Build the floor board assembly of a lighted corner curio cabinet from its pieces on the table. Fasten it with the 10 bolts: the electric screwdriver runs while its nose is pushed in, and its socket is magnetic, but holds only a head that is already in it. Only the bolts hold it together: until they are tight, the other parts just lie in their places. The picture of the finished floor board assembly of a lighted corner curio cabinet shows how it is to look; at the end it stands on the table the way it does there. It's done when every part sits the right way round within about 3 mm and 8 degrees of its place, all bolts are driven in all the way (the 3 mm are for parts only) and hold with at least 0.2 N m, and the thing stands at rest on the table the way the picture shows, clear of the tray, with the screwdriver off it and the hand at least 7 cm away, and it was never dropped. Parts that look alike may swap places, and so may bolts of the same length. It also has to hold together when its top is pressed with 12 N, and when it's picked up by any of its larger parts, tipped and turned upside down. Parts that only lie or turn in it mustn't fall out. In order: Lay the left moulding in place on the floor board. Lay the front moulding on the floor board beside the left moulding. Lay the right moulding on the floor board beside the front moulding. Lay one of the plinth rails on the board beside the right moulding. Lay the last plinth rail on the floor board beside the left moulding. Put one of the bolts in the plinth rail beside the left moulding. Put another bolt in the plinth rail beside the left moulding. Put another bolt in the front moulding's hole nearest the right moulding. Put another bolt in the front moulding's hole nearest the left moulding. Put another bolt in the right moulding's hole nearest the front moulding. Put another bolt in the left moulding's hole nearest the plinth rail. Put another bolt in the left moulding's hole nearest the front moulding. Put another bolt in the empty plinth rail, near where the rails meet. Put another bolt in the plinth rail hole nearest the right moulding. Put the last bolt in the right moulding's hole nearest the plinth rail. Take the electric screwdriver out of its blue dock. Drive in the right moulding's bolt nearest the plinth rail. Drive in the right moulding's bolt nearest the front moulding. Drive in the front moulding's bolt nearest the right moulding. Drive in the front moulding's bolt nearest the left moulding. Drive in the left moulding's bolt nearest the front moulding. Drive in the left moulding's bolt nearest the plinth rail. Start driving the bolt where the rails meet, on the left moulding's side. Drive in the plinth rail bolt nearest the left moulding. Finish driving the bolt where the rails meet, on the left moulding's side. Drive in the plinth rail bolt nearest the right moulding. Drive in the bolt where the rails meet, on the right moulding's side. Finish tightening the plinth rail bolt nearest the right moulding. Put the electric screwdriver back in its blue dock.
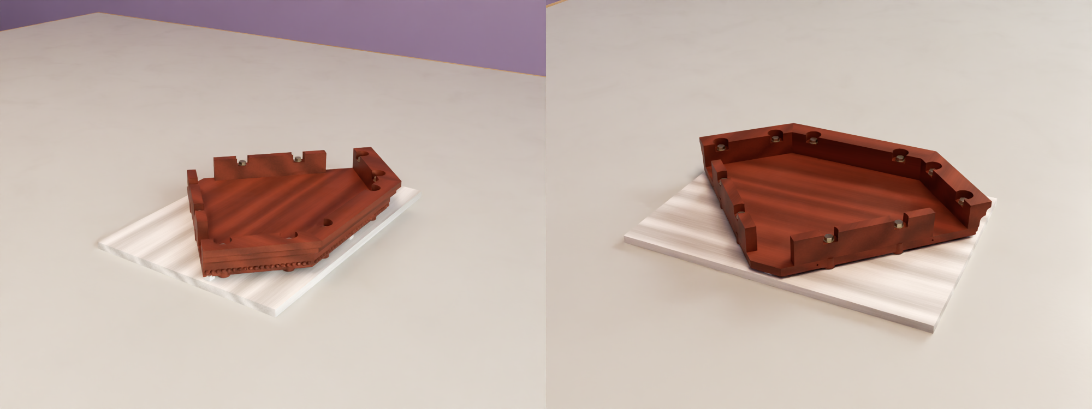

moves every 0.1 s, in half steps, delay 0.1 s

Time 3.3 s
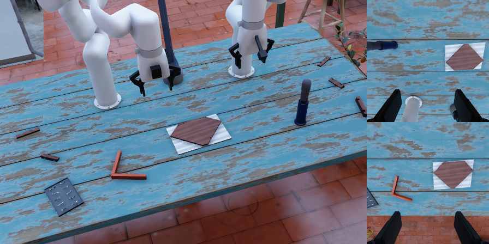C541 R459706524500600500596500527089e379636594 L546705556500600500404500473089e596652650

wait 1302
R500500500500500500460
R494502504500502500460
R485504509500506500460
R469510517500514500500
R452516525500522500460
R438522534500530500460
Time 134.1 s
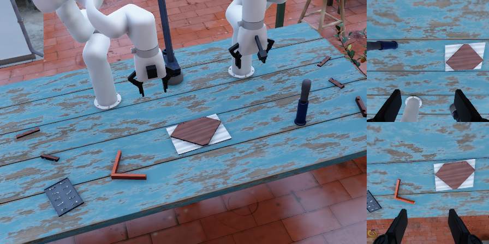C541 R455707527500600500598500519068e375637595 L546705556500600500404500473089e596652650

R430524542500534500500
R424528546500536500500
R421530547502536501500
R424530546502536501500
R422532545499536502500
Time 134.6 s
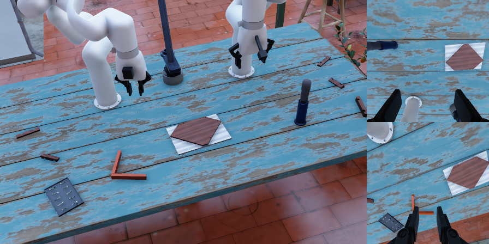C541 R436714538501600500599500488032e355644604 L546705556500600500404500473089e596652650

R424530541500538500500
R423528539502538501500
R424526531502536501500
R424528524501536503500
R426528514502536501500e484546563
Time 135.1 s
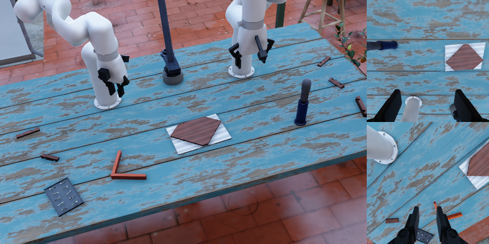C541 R416722548501600500590499456032e341657622 L546705556500600500404500473089e596652650

R426528505500536500500
R428528500500536500500
R429528498499536502500
R425530498501536503500
R427528497500536500500
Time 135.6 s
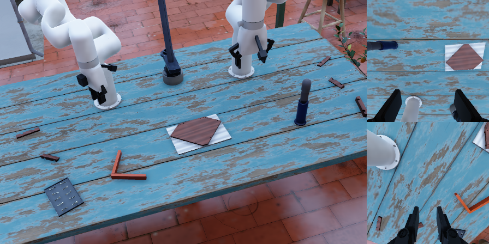C541 R396730549501600500570499428032e340667639 L546705556500600500404500473089e596652650

R430528496500536500500
R430528496499538502500
R430528490499536502500
R432524480499536502500
R433526469499536502500e522464485
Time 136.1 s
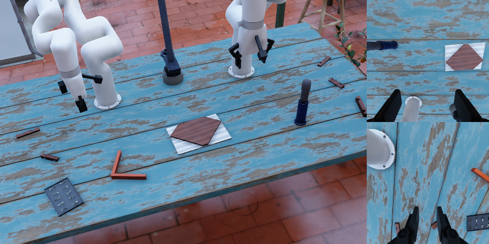C541 R378738548501600500542500409032e349669650 L546705556500600500404500473089e596652650

R430528459499536502500
R433528454499536502500
R432526449499536502500
R433528448497538501500
R433528448497538501500
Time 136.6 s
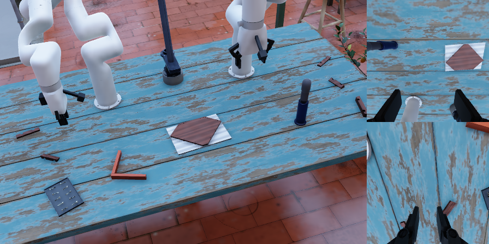C541 R360745537501600501510501400032e354657641 L546705556500600500404500473089e596652650

R433526448497536501500
R432526445499536502500e504464419
R435530448499534502500
R442532453497530501500
R455534463497524501500
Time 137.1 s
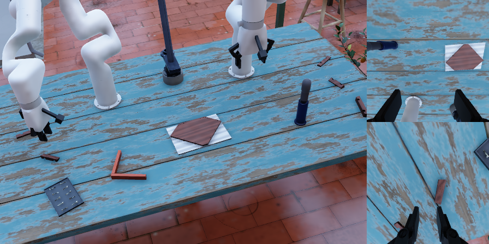C541 R343753524501600501477501403032e356646620 L546705556500600500404500473089e596652650

R469532476497516501500
R485528485
R493520491498502504500
R501512494
hold
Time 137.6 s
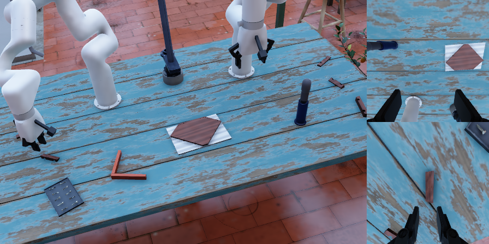C541 R337760520501600500468501405032e355644608 L546705556500600500404500473089e596652650

R498500499498500499500
hold
R500500500
hold
hold
hold
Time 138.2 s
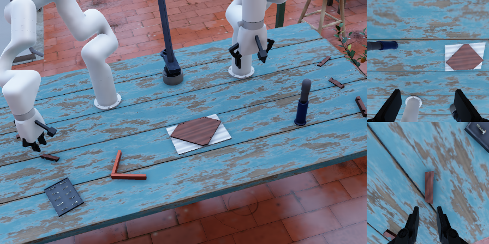C541 R337760520500600500468500405032e355644607 L546705556500600500404500473089e596652650

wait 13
R500502500
R498508499
R498516499
R498524499
R499528497
R499528497
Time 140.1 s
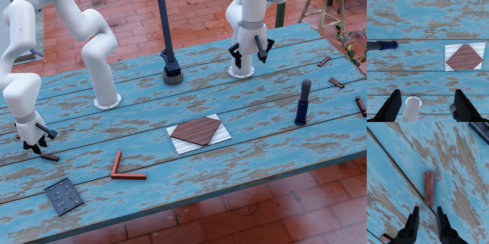C541 R337764520501600500468500405032e354645606 L546705556500600500404500473089e596652650

R499524497
R498518499
R500514500
R500512500
R502512501
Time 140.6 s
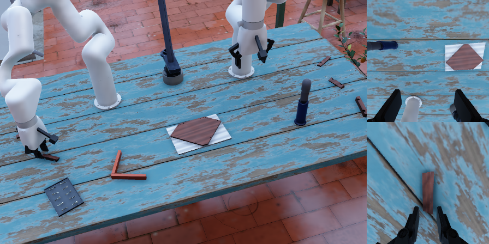C541 R337770519501600500467500405032e350646602 L546705556500600500404500473089e596652650

R500512500
R500512500
R500510500
R498508499
hold
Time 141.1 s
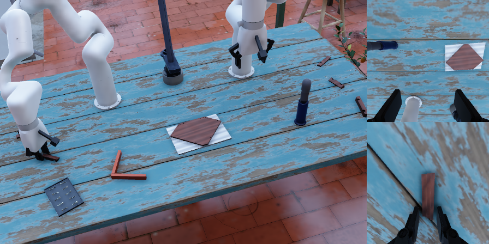C541 R337773519500600500468500405032e348648601 L546705556500600500404500473089e596652650

R500502500
hold
R500500500500500500468
R500500500
hold
hold
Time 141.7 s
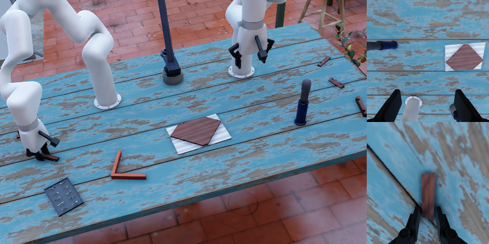C541 R336773519501600500468500405026e348648601 L546705556500600500404500473089e596652650

hold
hold
hold
hold
hold
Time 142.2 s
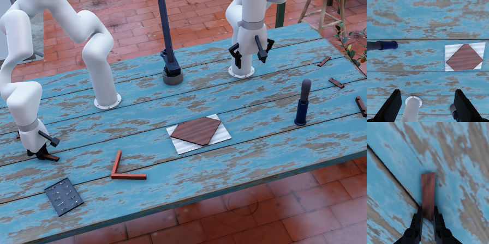C541 R336773519501600500468500405018e348648601 L546705556500600500404500473089e596652650

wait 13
R500498500 L500500500500500500460
R500492500 L498500499502496501460
R502484501 L494500499504490502460
R504470500 L490500498506482501460
R507460499501498498500 L486500496510476502460
R518454499497492497500 L482500497511470505463
